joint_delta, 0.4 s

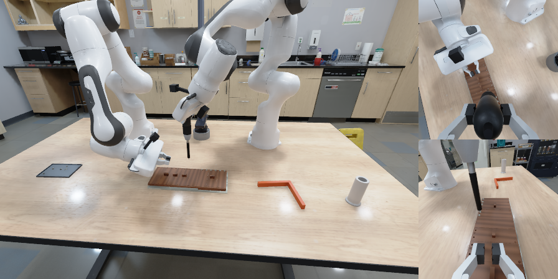R joints -14 24 29 146 91 59 17, 405 -89 96, -10 94 -31, 99 8 -7, 9. L joints 41 -9 0 143 46 44 -102, 381 -1 271, -19 -50 -85, -94 35 0, 33. Camera 1050 144 532, -88 -8 -46, -9 100 -1

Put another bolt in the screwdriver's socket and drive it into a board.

R492446421486303449734501 L517530509519538474435468
